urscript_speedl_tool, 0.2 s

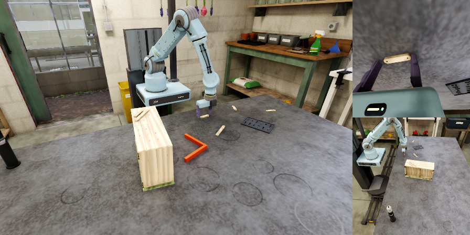R 180 502 971, 0 100 0, 90 0 44, 68. Base. Camera 521, -1 48 88, 100 2 0

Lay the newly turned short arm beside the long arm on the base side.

speedl(in_tool([0.001, -0.001, 0.021, 0.00, 0.00, 0.00]), a=5)
rq_move(14)
set_base([0.000, 0.000, 0.00])
